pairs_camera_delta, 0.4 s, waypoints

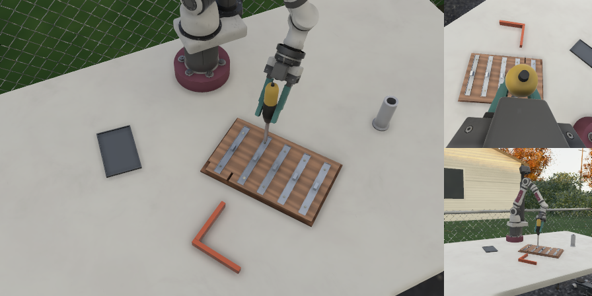R 111 -82 1159, -31 88 36, -87 -42 28, 32. Camera 1071, 0 -56 -83

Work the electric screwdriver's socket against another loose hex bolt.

position x=+0 y=+3 z=+6 rotation rx=+0.1 ry=+0.0 rz=-0.1 grip=-32
